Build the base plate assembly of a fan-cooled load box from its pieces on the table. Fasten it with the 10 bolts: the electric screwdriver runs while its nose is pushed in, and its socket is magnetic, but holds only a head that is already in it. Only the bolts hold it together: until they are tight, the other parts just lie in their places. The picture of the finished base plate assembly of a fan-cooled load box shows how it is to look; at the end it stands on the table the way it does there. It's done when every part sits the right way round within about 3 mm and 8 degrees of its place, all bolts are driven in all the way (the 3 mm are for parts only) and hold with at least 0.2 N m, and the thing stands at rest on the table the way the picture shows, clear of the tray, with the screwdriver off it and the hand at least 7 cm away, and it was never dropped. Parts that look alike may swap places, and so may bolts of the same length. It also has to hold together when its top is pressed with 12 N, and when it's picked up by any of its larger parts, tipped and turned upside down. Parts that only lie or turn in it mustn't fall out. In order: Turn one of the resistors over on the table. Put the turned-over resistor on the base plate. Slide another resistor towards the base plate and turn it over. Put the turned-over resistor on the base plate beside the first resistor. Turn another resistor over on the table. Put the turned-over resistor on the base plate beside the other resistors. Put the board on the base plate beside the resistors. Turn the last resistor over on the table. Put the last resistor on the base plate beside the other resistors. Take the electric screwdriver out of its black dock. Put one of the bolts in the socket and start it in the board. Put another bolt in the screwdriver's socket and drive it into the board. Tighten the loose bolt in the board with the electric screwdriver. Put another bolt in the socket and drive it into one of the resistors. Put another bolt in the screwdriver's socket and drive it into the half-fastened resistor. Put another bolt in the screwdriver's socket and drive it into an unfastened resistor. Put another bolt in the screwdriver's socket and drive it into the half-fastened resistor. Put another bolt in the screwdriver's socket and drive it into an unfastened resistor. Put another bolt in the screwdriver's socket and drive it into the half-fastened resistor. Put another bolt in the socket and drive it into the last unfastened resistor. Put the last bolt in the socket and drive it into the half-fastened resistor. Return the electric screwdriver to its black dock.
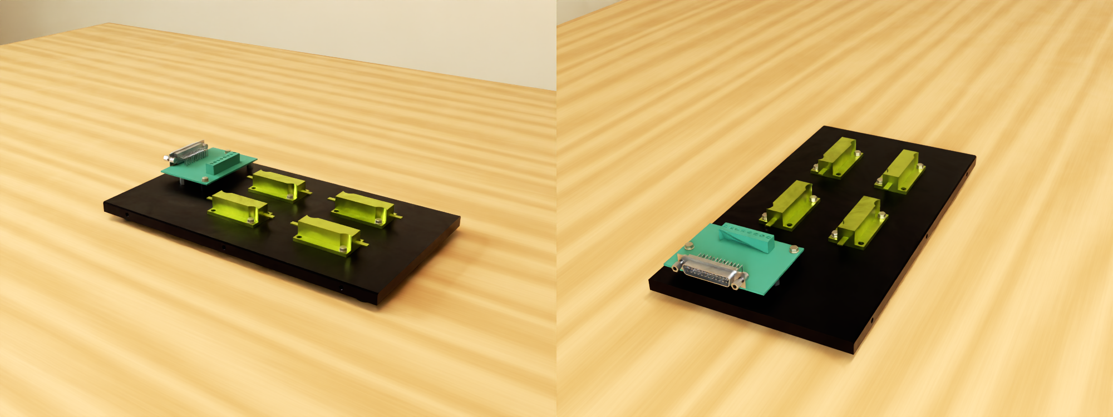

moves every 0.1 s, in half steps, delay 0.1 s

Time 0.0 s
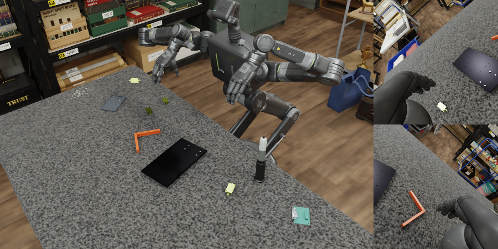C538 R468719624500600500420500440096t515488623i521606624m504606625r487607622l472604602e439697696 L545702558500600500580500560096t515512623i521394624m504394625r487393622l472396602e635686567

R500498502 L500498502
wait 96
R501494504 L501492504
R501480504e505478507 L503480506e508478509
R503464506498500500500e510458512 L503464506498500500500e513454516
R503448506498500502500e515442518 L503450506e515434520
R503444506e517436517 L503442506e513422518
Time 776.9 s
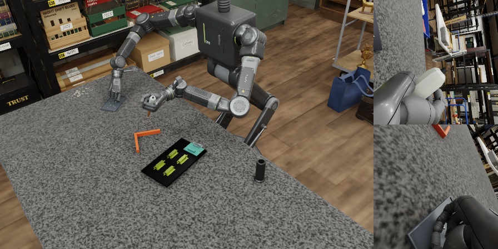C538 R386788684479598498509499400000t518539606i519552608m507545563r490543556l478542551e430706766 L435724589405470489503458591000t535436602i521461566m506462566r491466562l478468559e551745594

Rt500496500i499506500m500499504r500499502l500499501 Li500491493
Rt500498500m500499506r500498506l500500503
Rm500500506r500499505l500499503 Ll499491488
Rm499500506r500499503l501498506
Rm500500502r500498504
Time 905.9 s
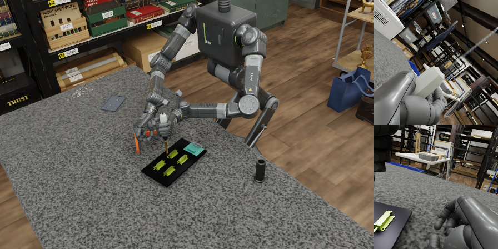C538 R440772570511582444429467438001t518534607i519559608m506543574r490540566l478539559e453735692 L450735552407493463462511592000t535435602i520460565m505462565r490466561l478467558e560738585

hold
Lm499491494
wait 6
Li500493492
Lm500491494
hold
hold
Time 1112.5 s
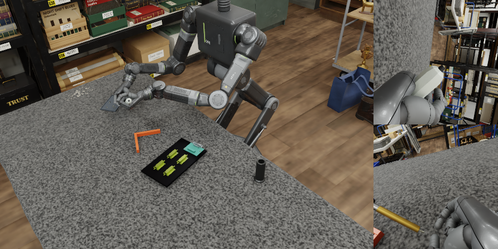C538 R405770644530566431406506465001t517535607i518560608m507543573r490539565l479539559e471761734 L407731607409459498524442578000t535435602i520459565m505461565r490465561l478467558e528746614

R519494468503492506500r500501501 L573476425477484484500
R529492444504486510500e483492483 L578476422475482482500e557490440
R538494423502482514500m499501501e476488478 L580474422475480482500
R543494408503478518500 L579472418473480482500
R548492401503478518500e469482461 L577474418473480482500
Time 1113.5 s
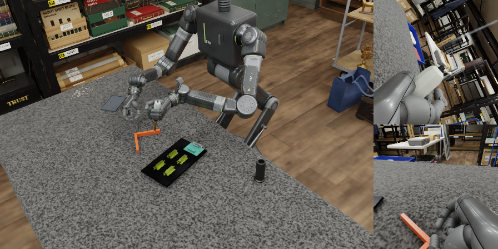C538 R424768605532577444422488438002t517535607i518560608m506544574r490540566l479539560e459753719 L444722567403484479482482597000t535435602i520459565m505461565r490465561l478467558e557739587

R552494402497476517500 L562502423472478480500e548474474
R553494404497476517500 L562512421472478480500
R551492404495476517500 L556522426475482482500
R547492403495476519500 L547538441481486485500
R545492405495478517500e504446414 L533544464488490490500
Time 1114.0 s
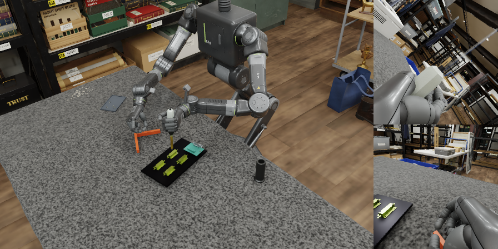C538 R436768580532580450440476424002t517535607i518560608m506544574r490540566l479539560e456744701 L459726547406493466466509593000t535435602i521459564m505461565r491465561l478467558e570734581

R542490412494480515500e501436419 L516544487493494495500
R533492430494484513500e503438431 L504532497
R524492451495490509500 L500520502i500493494
R514494475497494505500e507472470 L501510504
R509494492498498502500
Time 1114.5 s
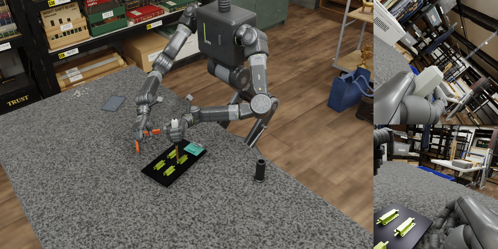C538 R445767562530582451455467417002t517535607i518560608m506544574r490540566l479539560e457730682 L462736543407494463462514592000t535435602i521459564m505461565r491465561l478467558e573736582

hold
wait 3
L500496502
hold
hold
hold
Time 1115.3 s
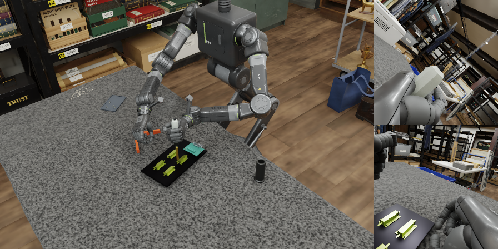C538 R445767561530582451455467417002t517535607i518560608m506544574r490540566l479539560e458729681 L462736543407494463462514592000t535435602i520459565m505461565r491465561l478467558e573736583

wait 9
Lr498492495
hold
hold
Lr499492495
hold
hold
Li501494493
hold
hold
hold
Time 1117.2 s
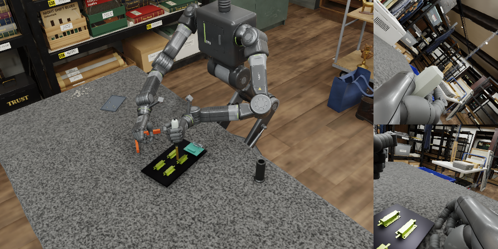C538 R446767561530582451455467417002t517535607i518560608m506544574r490540566l479539560e458729681 L462736543407494463462514592000t535435602i521459564m505461565r490465561l478467558e573736583

hold
hold
Li500493493
hold
hold
Lr500492494
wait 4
Li500493494
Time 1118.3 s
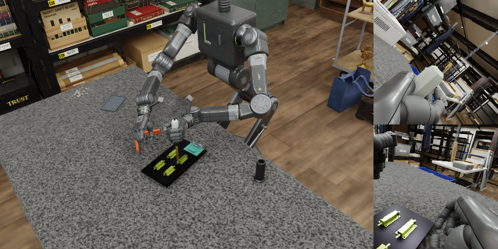C538 R446767561530582451455467417002t517535607i518560608m506544574r490540566l479539560e458729681 L462736543407494463462514592000t535435602i520459564m505461565r491465561l478467558e573736583

hold
Lr498492495l500493492
hold
hold
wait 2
Li501494493
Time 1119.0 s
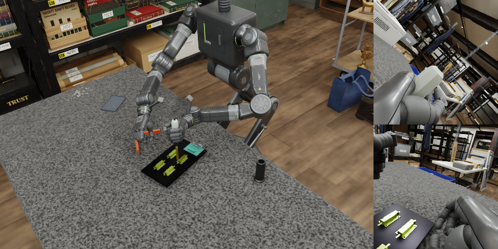C538 R446767561530582451455467417002t517535607i518560608m506544574r490540566l479539560e458729681 L462736543407494463462514592000t534435602i520459565m505461565r490465561l478467558e573736583

hold
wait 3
Lr499492494l500494491
hold
hold
hold
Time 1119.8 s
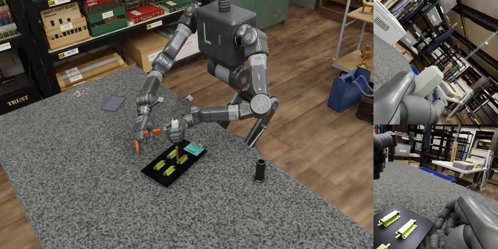C538 R446767561530582451455467417002t517535607i518560608m506544574r490540566l479539560e458729681 L462736543407494463462514592000t534435602i521459564m505461565r490465561l478467558e573736583

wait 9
Ll501493491
hold
hold
Li500493494
Lr500492494
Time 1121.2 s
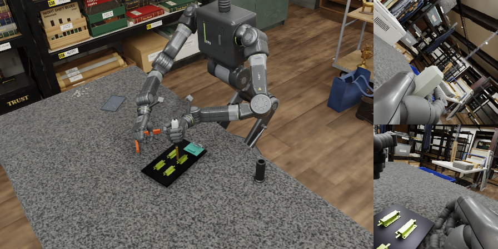C538 R446767561530582451455467417002t517535607i518560608m506544574r490540566l479539560e458729681 L462736543407494463462514592000t534435602i521459564m505461565r490465561l478467558e573736583

hold
hold
hold
Ll500494491
Lr498492495
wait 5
L499498506
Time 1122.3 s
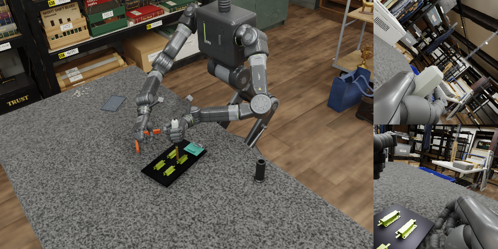C538 R446767561530582451455467417002t517535607i518560608m506544574r490540566l479539560e458729681 L462736543407494463462514592000t534435602i520459565m505461565r490465561l478467558e573736583

L499500506
L501502506
L503502504i501494493
hold
L503500504
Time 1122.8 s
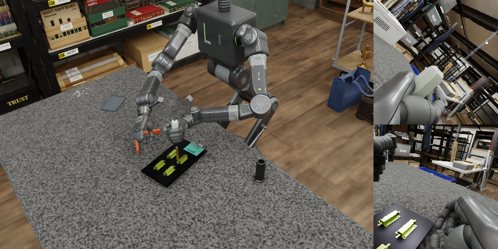C538 R445767561530582451455467417002t517535607i518560608m506544574r490540566l479539560e458729681 L462737543407494463462514592000t534435602i520459565m505461565r490465561l478467558e573737583

L503500504
hold
L503496504
L502496502
hold
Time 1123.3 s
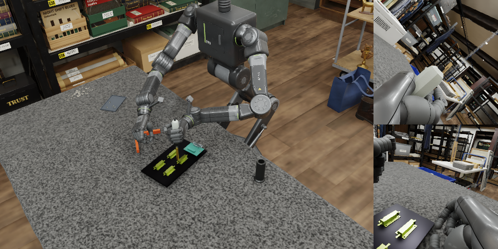C538 R445767561530582451455467417002t517535607i518560608m506544574r490540566l479539560e458729681 L462738544407494463462514592000t534435602i521459564m505461565r490465561l478467558e573737583

L500496500
hold
hold
Li500493494r500492494
Ll500493492
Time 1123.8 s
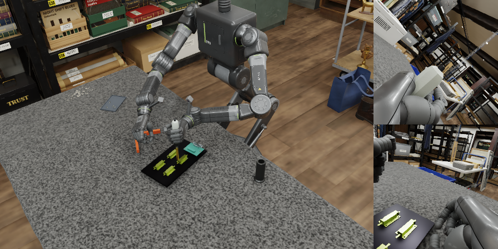C538 R446767561530582451455467417002t517535607i518560608m506544574r490540566l479539560e458729681 L462738543407494463462514592000t534435602i521459564m505461565r490465561l478467558e573737583

hold
Lr499492494
hold
hold
hold
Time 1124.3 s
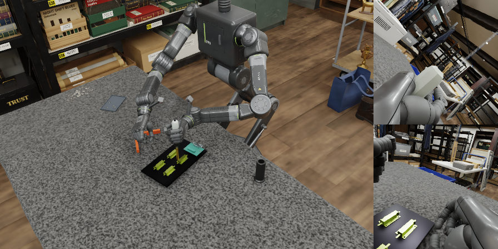C538 R446767561530582451455467417002t517535607i518560608m506544574r490540566l479539560e458729681 L462738543407494463462514592000t534435602i520459565m505461565r491465561l478467558e573737583

L500498502
L500502502
L501504504r498492494e498496498
L501508504
L500510502
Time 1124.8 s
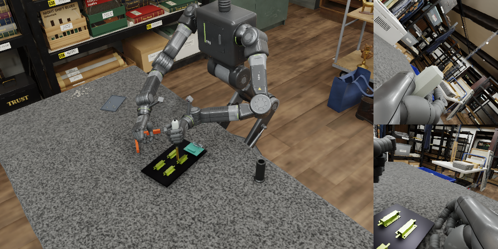C538 R445767561530582451455467417002t517535607i518560608m506544574r490540566l479539560e458728681 L462738543407494463462514592000t534435602i520459565m505461565r490465561l478467558e573737583

L500512502
L500512502r499492495
L500508502
hold
L503508504
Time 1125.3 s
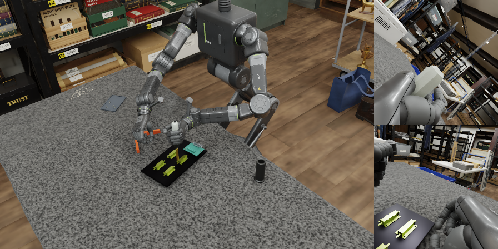C538 R446767561530582451455467417002t517535607i518560608m506544574r490540566l479539560e458728681 L462740543407495463462514592000t534435602i520459565m505461565r490465561l478467558e572737583

Li501494493
Ll500494491
L501506504
hold
L501506504
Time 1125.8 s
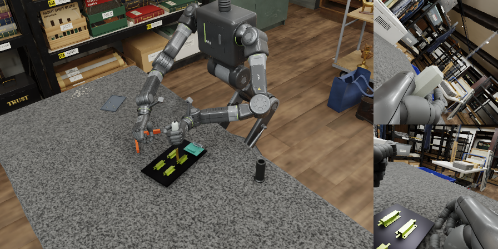C538 R446767561530582451455467417002t517535607i518560608m506544574r490540566l479539560e458728681 L462740543407495463462514592000t535435602i521459564m505461565r490465561l478467558e572737583

hold
L501506504r499492494
hold
L501508504
hold
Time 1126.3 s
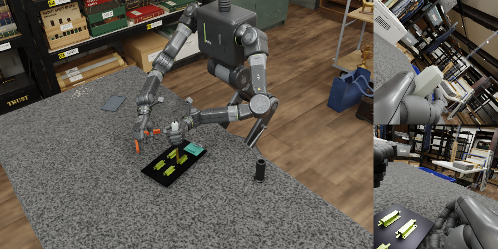C538 R446767561530582451455467417002t517535607i518560608m506544574r490540566l479539560e458728681 L462740543407495463462514592000t535435602i521459564m506461565r491465561l478467558e572737584

Li500493493
L502506502
hold
hold
L501508504
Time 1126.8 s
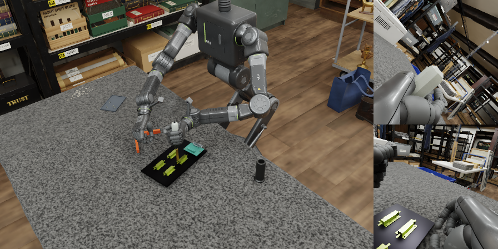C538 R446767561530582451455467417002t517535607i518560608m506544574r490540566l479539560e458728681 L462740543407495463462514592000t534435602i520459564m506461565r491465561l478467558e572737584

hold
L503508504
hold
L502508502l501493491
hold
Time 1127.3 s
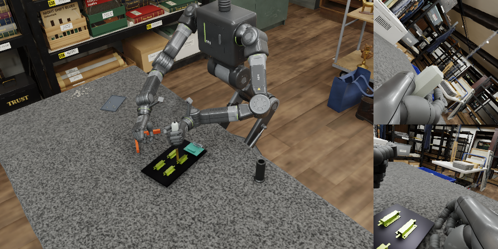C538 R446767561530582451455467417002t517535607i518560608m506544574r490540566l479539560e458728681 L462740543407495463462514592000t534435602i520459564m506461565r491465561l478467558e572737584

hold
L501506504r498492494
Ll500494491
hold
L503508504
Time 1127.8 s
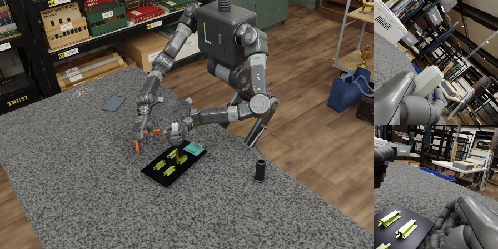C538 R446767561530582451455467417002t517535607i518560608m506544574r490540566l479539560e458728681 L462741543407495462462514592000t534435602i520459564m506461565r490465561l478467558e572737584

hold
hold
hold
hold
hold
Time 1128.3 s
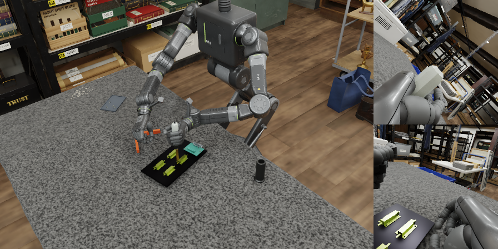C538 R446767561530582451455467417002t517535607i518560608m506544574r490540566l479539560e458728681 L462741543407495463462514592000t534435602i520459564m506461565r490465561l478467558e572737584

hold
Ll500494491
hold
Lr499492495
hold
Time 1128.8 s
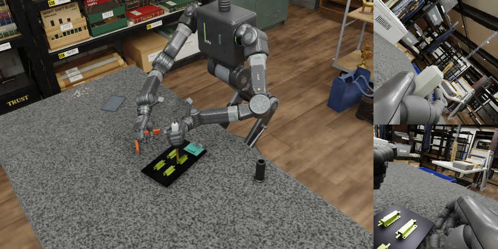C538 R446766561530582451455467417002t517535607i518560608m506544574r490540566l479539560e458728681 L462741543407495462462514592000t534435602i520459564m506461565r490465561l478467558e572737584

hold
hold
hold
Li500493493
Lm499492495
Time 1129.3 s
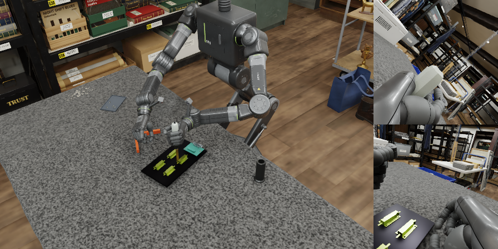C538 R446767561530582451455467417002t517535607i518560608m506544574r490540566l479539560e458728681 L462741543408495462462514591000t534435602i520459564m506461565r490465561l478467558e572737584

hold
Lr499492494
hold
hold
hold
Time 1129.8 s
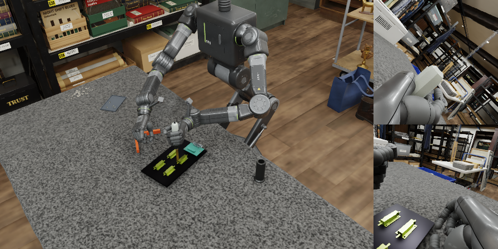C538 R446767561530582451455467417002t517535607i518560608m506544574r490540566l479539560e458728681 L462741543407495462462514592000t534435602i520459564m505461565r490465561l478467558e572737584

hold
L501504504
L501500504
L501494504m500492495
L503486504
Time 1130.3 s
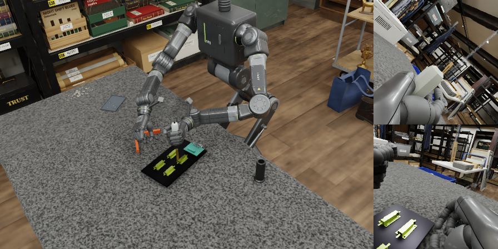C538 R446767561530582451455467417002t517535607i518560608m506544574r490540566l479539560e458728681 L462740543407495463462514592000t534435602i520459564m505461565r490465561l478467558e572737584

L503472504
L501456504
L501454506
L503464506l500493492e502486488
L503478504
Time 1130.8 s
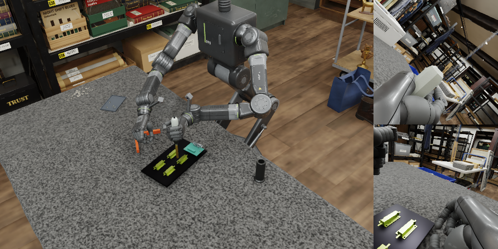C538 R446766561530582451455467417002t517535607i518560608m506544574r490540566l479539560e458728681 L462733544407494463462514592000t534435602i520459564m505461565r490465561l478467558e573736583

L500490502
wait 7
Li501493494
hold
hold
Ll500494491
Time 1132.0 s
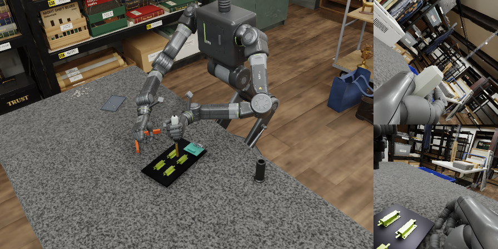C538 R445767561530582451455467417002t517535607i518560608m506544574r490540566l479539560e458729681 L462732543407494463462514592000t534435602i521459565m505461565r490465561l478467558e573735581

hold
hold
hold
hold
hold
hold
hold
hold
Li500494493
Ll501493491
hold
hold
hold
hold
hold
Ll500494491
hold
hold
Lr499492495
hold
hold
hold
hold
hold
Li501493494
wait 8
Lr499492494
hold
hold
hold
hold
hold
Li500494493
hold
Ll500493492
R497498509 L497492507502500500500
R491500518502498500500e484494511 L492486512504502501500
R480502536504498501500e462490529 L482474525509506505500
R461502559507498505500e444490550 L467460542513510508500
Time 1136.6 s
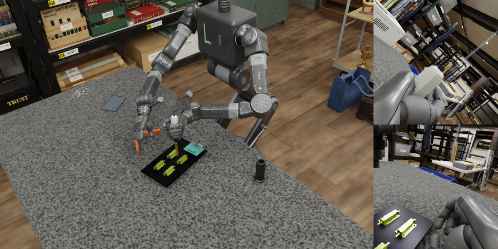C538 R445767562530582452455467417002t517535607i518560608m506544574r490540566l479539560e456729682 L462731544407494463463512592000t534435602i520459564m505461565r491465561l478467558e572735581

R448504580509496507500 L453454559518514511500
R439504593511496506500 L445460570523518514500
R436504600511496506500 L440474577527520518500e452514516
R438502600512496508500 L436486580527520518500
R441500597512494508500 L433496582527522518500
